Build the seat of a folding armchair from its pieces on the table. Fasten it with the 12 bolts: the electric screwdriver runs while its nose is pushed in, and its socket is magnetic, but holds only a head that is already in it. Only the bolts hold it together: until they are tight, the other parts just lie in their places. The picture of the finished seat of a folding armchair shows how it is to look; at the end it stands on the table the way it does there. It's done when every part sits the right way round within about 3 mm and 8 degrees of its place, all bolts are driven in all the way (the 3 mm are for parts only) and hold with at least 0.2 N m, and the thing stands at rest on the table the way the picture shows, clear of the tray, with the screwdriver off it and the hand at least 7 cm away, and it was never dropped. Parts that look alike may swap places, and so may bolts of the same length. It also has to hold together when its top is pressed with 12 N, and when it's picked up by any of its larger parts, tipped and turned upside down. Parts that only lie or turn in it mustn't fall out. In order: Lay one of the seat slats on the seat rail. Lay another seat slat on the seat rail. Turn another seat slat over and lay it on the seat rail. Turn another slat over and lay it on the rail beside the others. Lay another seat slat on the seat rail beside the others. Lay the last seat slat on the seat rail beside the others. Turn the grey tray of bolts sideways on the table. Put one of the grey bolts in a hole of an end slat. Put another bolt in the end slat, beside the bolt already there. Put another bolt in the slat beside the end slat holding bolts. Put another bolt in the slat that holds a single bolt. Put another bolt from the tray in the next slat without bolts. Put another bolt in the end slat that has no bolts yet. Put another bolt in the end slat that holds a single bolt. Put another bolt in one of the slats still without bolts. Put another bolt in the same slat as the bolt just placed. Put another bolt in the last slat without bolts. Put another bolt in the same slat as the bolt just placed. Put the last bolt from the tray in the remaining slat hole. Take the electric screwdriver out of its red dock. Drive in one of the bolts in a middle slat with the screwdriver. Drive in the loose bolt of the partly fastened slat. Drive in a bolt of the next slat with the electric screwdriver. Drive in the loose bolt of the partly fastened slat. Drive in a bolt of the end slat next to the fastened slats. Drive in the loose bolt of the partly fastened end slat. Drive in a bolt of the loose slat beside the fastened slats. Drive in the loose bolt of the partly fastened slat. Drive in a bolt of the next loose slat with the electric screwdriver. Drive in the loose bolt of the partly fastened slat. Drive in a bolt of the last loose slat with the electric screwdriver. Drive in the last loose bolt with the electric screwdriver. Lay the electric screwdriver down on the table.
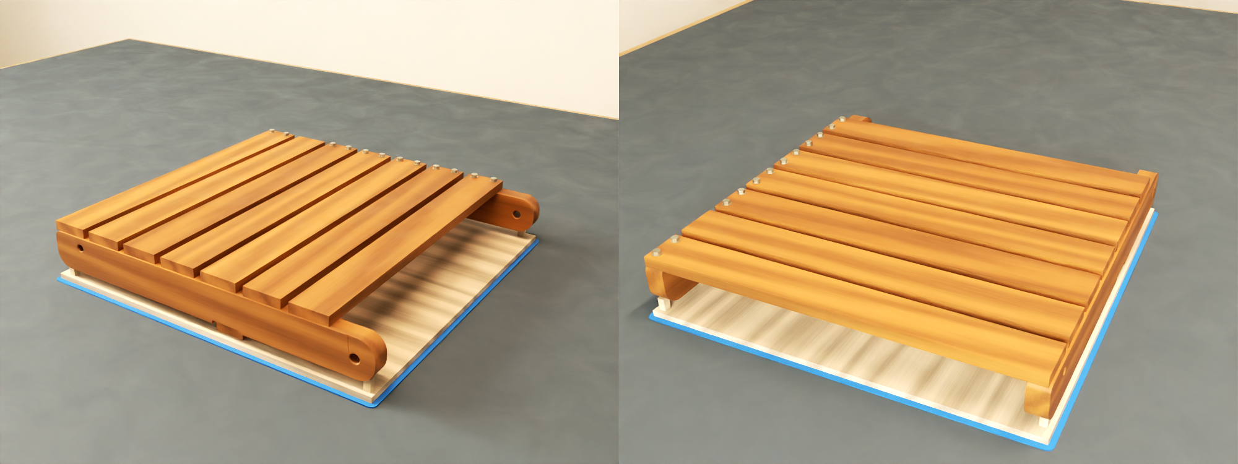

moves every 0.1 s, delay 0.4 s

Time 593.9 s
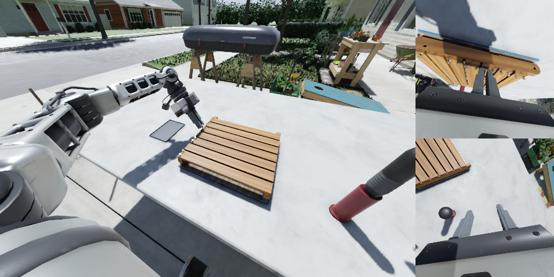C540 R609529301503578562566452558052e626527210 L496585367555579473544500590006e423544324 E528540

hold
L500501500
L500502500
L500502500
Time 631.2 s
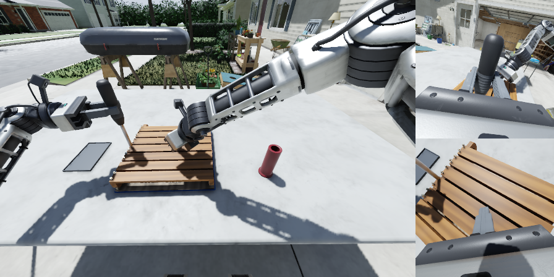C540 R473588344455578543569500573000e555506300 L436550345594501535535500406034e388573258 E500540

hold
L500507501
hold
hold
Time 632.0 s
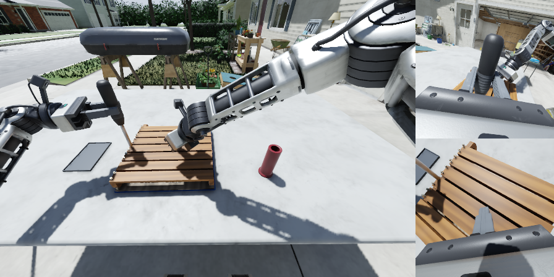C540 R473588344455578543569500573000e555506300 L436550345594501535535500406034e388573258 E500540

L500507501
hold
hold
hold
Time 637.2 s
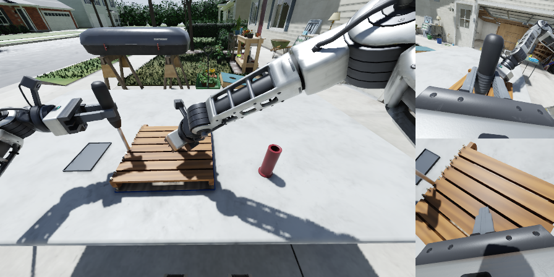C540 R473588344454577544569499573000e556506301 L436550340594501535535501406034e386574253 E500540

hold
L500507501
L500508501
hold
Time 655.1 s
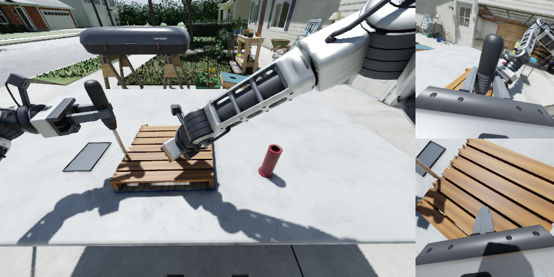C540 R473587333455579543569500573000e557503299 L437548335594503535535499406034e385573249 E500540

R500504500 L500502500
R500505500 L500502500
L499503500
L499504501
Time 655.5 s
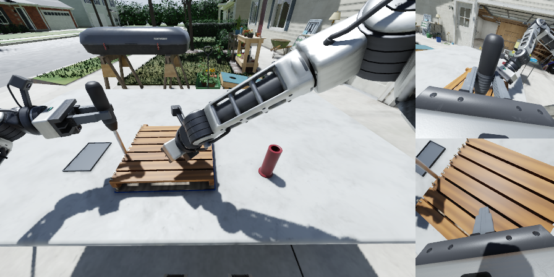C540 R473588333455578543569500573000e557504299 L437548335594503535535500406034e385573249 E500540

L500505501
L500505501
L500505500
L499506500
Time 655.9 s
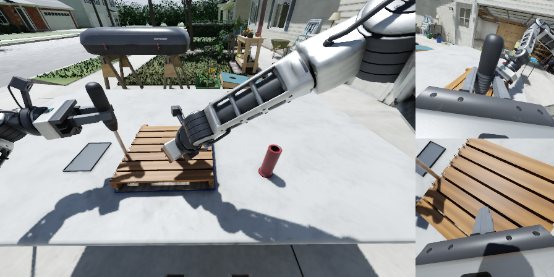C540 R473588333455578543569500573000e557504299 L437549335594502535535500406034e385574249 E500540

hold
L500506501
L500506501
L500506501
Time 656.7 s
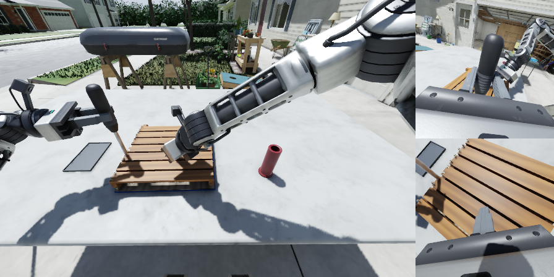C540 R473588333455578543569500573000e557504299 L437550335594501535535500406034e385574248 E500540

hold
hold
L500506501
hold
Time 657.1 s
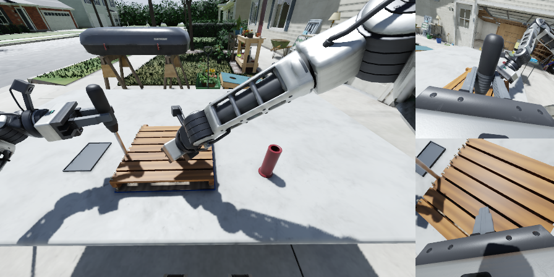C540 R473588333455578543569500573000e557504299 L437550335594501535535500406034e385574248 E500540

L500507501
hold
hold
hold
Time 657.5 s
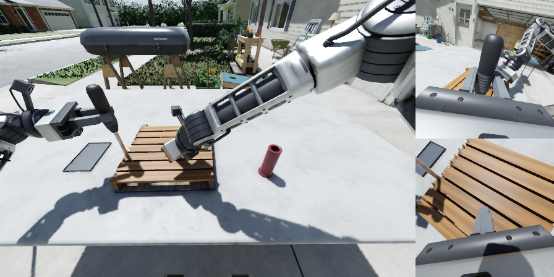C540 R473588333455578543569500573000e557504299 L437550335594501535535500406034e385575248 E500540

hold
hold
L500507501
hold
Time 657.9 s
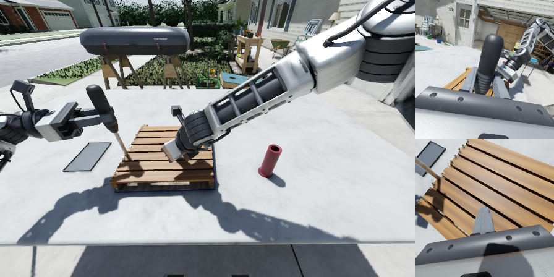C540 R473588334455578543569500573000e557504299 L436550335594501535535500406034e385575248 E500540

hold
hold
hold
hold
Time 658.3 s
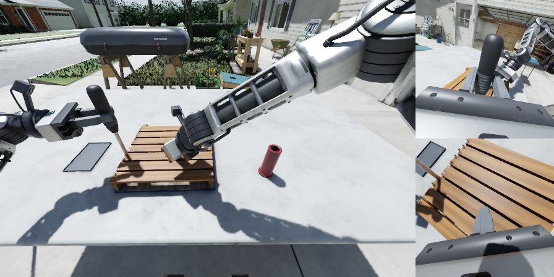C540 R473588333455578543569500573000e557504299 L436550335594501535535500406034e386575248 E500540

hold
L500507501
hold
hold
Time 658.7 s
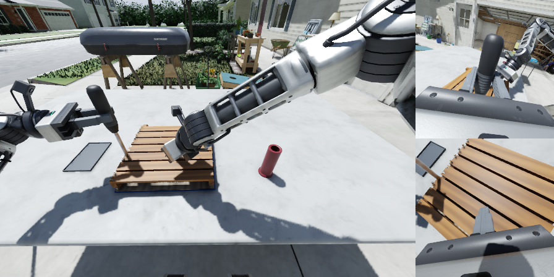C540 R473588333455578543569500573000e557504299 L436550335594501535535500406034e386575248 E500540

hold
L501507501
hold
hold
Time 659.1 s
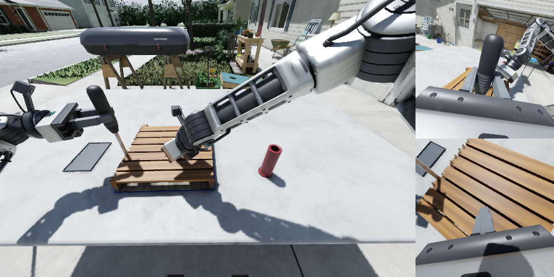C540 R473588334455578543569500573000e557504299 L436551335594501535535500406034e386575248 E500540

hold
hold
hold
hold
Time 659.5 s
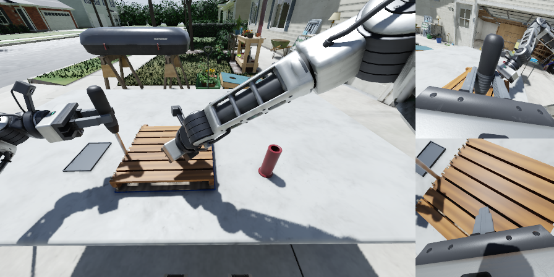C540 R473588334455578543569500573000e557504299 L437551335594502535535500406034e386575248 E500540

hold
hold
hold
hold
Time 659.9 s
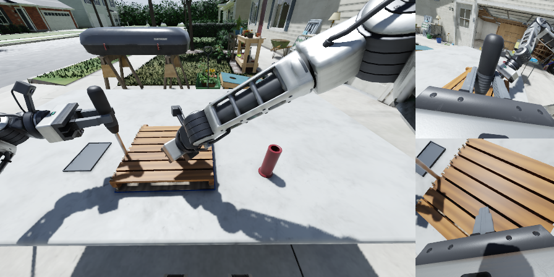C540 R473588333455578543569500573000e557504299 L437551335594502535535500406034e386575248 E500540

hold
hold
hold
hold
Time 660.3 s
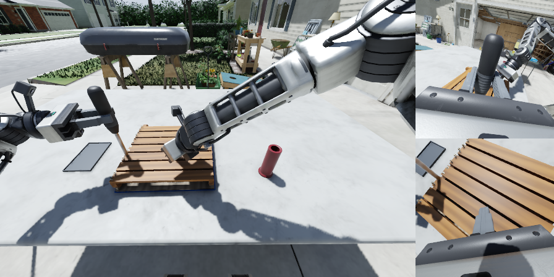C540 R473588333455578543569500573000e557504299 L437551335594502535535500406034e386575248 E500540

hold
hold
hold
hold
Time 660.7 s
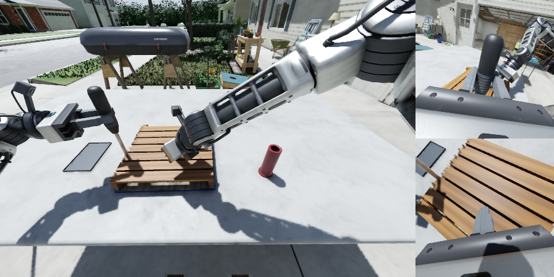C540 R473588333455578543569500573000e557504299 L437551335594502535535500406034e386575248 E500540

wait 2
R500506500 L500505501
L500501501
R500507500 L500496501
R500508500 L500494501
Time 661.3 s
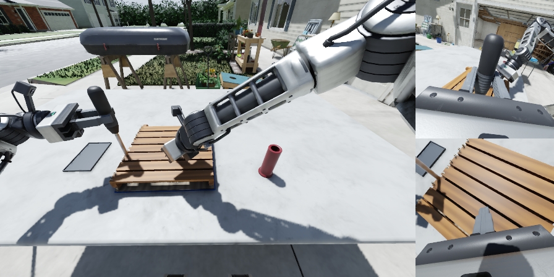C540 R473588333455578543569500573000e557504299 L437551335594502535535500406034e386575248 E500540

L500492500
R500509500 L499490497
R500510500 L500494495
R500511500 L500498492
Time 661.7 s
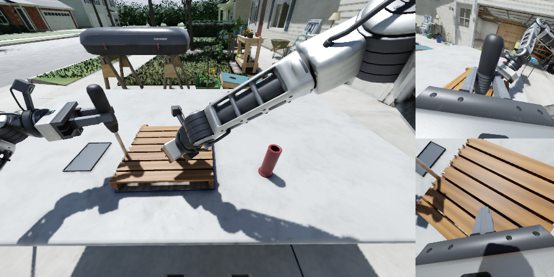C540 R473588333455578543569500573000e557504299 L437550335594502535535500406034e385574248 E500540

R500512500 L501500489
L501502492
L500502497
L499502500
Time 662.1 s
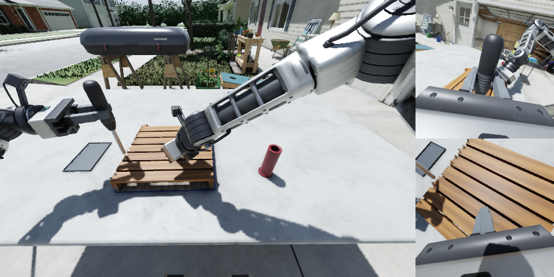C540 R473588333455578543569500573000e557504300 L437547333594503535535500406034e384573248 E500540

hold
L500502501
L500503501
hold
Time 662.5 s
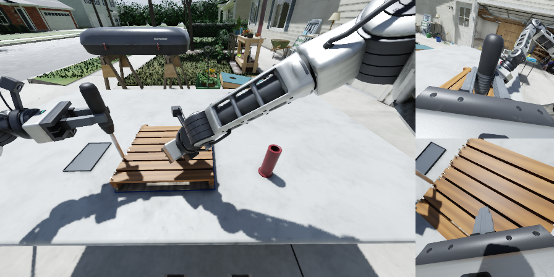C540 R473588334454578544569500573000e557505300 L437548330594503535535500406034e384573245 E500540

L499504501
hold
L499505501
L500506502
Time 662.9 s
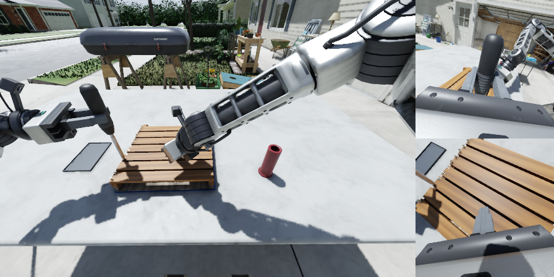C540 R473588334454578544569500573000e557505300 L437548330594502535535500406034e384574244 E500540

L500506502
L499506502
L499505501
L499506501
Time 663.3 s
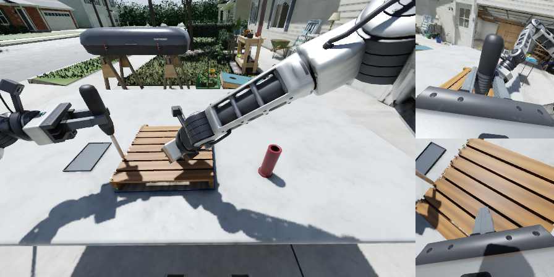C540 R473588334454577544569500573000e557505300 L437548330594502535535500406034e384574244 E500540

L500506501
L500507501
L500507501
L499507502
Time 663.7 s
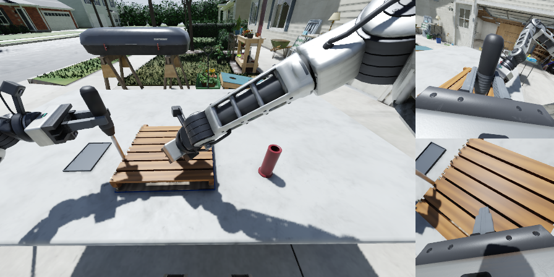C540 R473588334454577544569500573000e557505300 L437549330594501535535500406034e384575244 E500540

hold
hold
L500506501
hold
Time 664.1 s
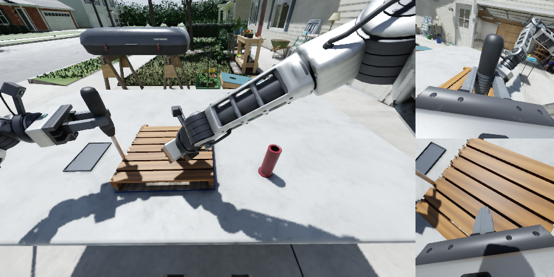C540 R473588334454577544569500573000e557505300 L437550330594502535535501406034e384575244 E500540

hold
hold
hold
L500507502
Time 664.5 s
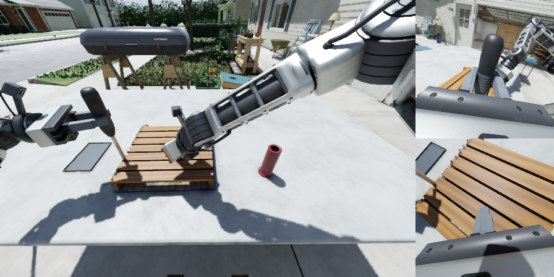C540 R473588334454577544569500573000e557505300 L437550330594502535535501406034e385575244 E500540

hold
L500507501
hold
L499507501
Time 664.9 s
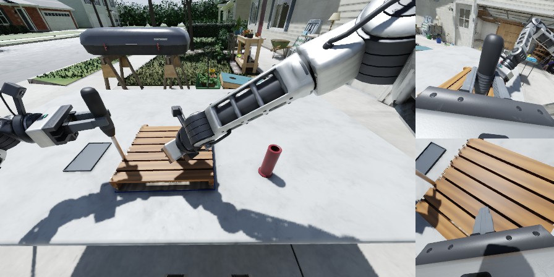C540 R473588334454577544569500573000e557505300 L437550330594502535535501406034e385575244 E500540

L499507502
hold
hold
L500507501
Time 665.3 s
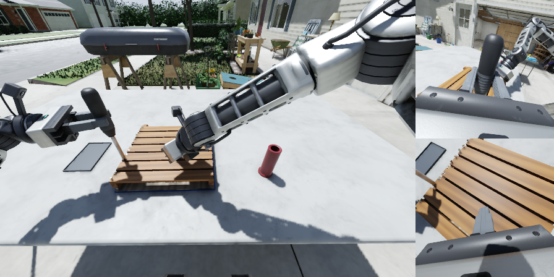C540 R473588334454577544569500573000e557505300 L437550330594502535535501406034e385575244 E500540

hold
hold
L500507502
hold
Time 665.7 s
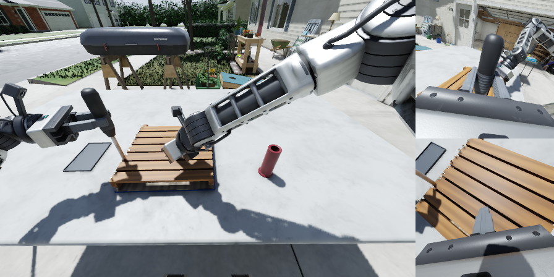C540 R473588334454577544569500573000e557505300 L437550330594501535535500406034e385575244 E500540

hold
L499507501
hold
L500507501
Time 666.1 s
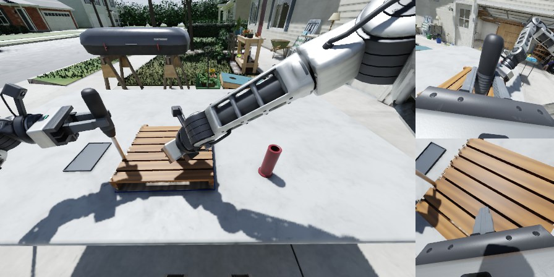C540 R473588334454577544569499573000e557505300 L437550330594502535535501406034e385575244 E500540

hold
L500508502
hold
hold
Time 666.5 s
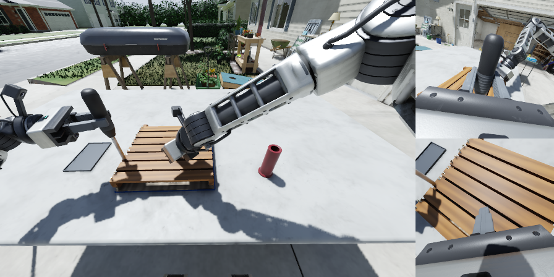C540 R473588334454577544569500573000e557505300 L437550330594501535535501406034e385575244 E500540

hold
hold
hold
hold
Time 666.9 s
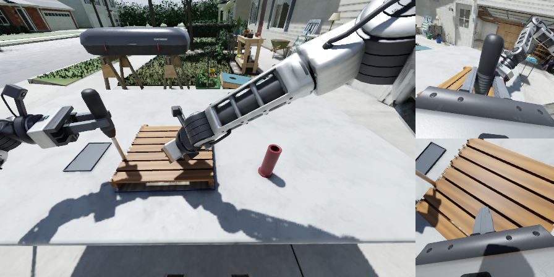C540 R473588334454577544569500573000e557505300 L437551330594501535535500406034e385575244 E500540

hold
L500507501
hold
hold
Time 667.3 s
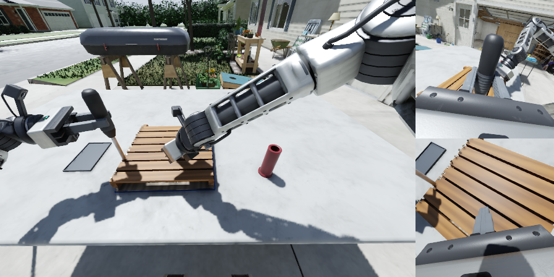C540 R473588334454577544569500573000e557505300 L437551330594501535535500406034e385575244 E500540

hold
hold
hold
hold
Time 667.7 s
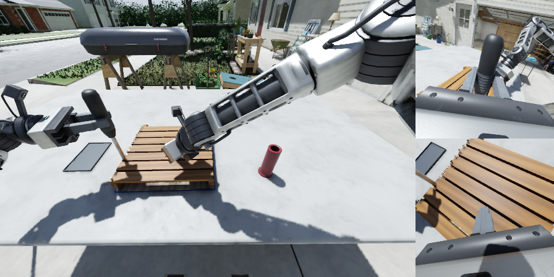C540 R473588334454577544569500573000e557505300 L437551330594501535535501406034e385575244 E500540

hold
hold
hold
hold
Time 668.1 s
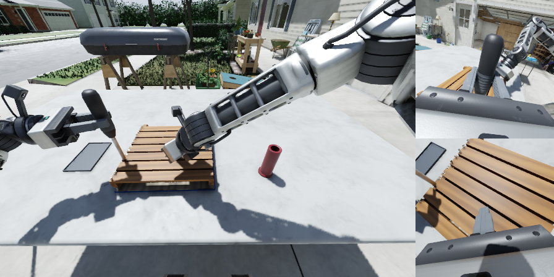C540 R473588334454577544569500573000e557505300 L437551330594501535535501406034e385575244 E500540

hold
hold
hold
L500504501
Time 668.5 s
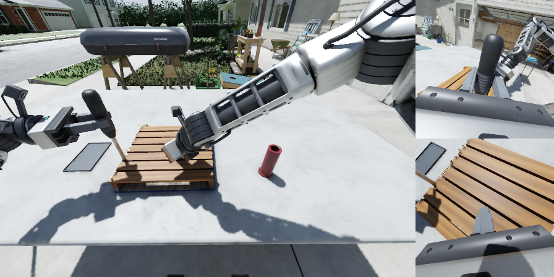C540 R473588334454577544569500573000e557505300 L437551330594502535535501406034e385575243 E500540

L500500501
L500497501
L500495501
L499493503
L499492505
L499497509
L500500513
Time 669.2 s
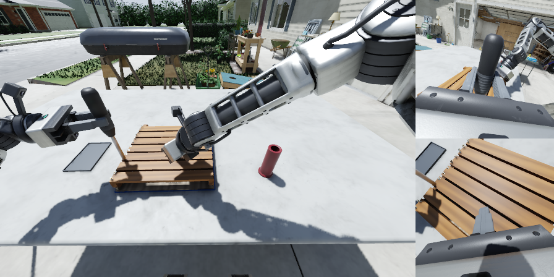C540 R473588334454577544569500573000e557505300 L437550330594502535535500406034e385575244 E500540

L500501512
L500503508
hold
L500503502
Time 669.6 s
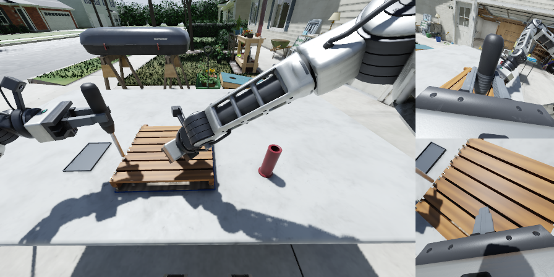C540 R473588334454578544569500573000e557505300 L437548332594503535535500406034e384573246 E500540

L499503501
L499503501
L499502501
L500502501
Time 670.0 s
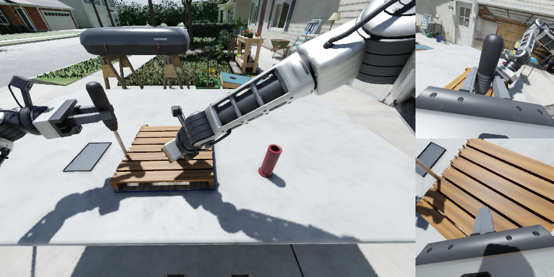C540 R473588334454578544569500573000e557505300 L437549335594503535535500406034e385573249 E500540

L500503501
L500503501
L500504501
L500505501
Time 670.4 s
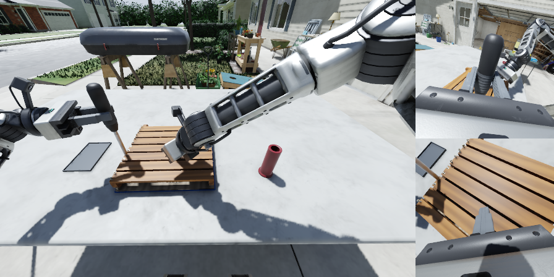C540 R473588334454578544569500573000e557505300 L437549335594503535535500406034e385574249 E500540

L500505501
L500506502
L500506502
L500506501
L500506501
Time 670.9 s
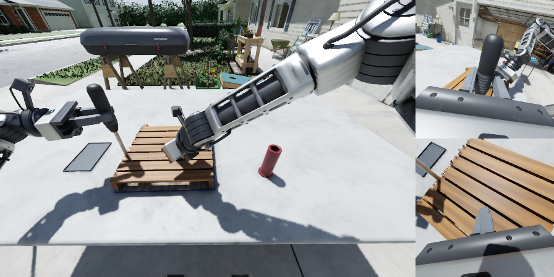C540 R473588334454578544569500573000e557505300 L437550335594502535535500406034e385574249 E500540

hold
L500506501
L500507501
hold
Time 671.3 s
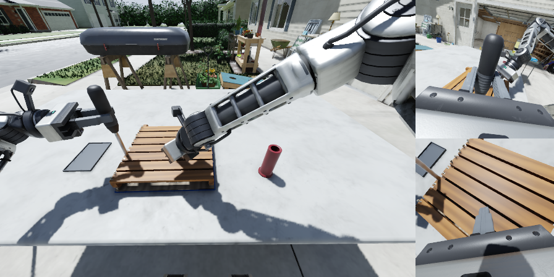C540 R473588334454577544569500573000e557505300 L437550335594502535535500406034e385575248 E500540

hold
hold
hold
hold
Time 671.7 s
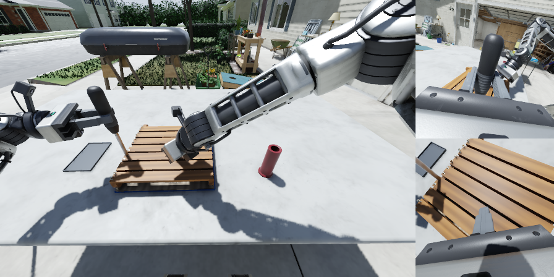C540 R473588334454577544569500573000e557505300 L436551335594502535535500406034e386575248 E500540

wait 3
L500501501
L500493501
L500490496
L500490487
R500507500 L500494480
R500499500 L501498477
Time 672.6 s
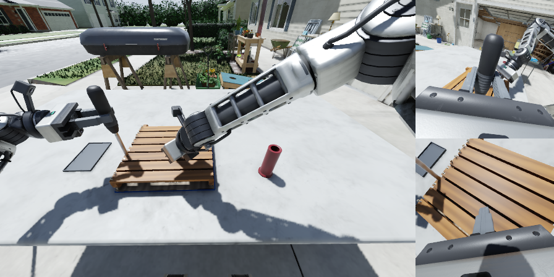C540 R473588334454577544569500573000e557505300 L436550335594502535535500406034e385575248 E500540

R500494493e498490495 L501500476
R500492482 L501500475
R501495469 L501499475
R502499462e502496499 L501499477
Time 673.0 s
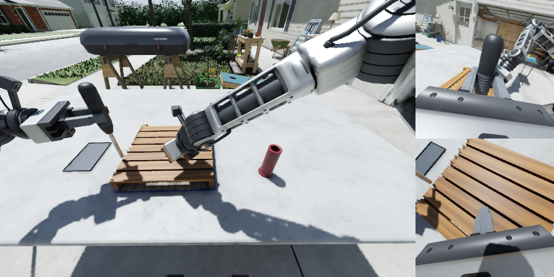C540 R473588333455578543569500573000e557504299 L437547329594503535535499406034e384573244 E500540

R501502462 L501500484
R500504471 L500500493
R500505482
L500500500
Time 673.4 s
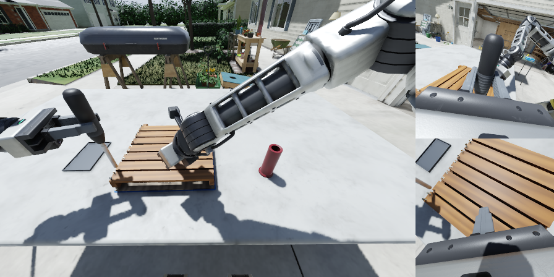C540 R474585324455579543569500573000e558501298 L437547318594503535535499406034e383575234 E500540

hold
hold
hold
hold
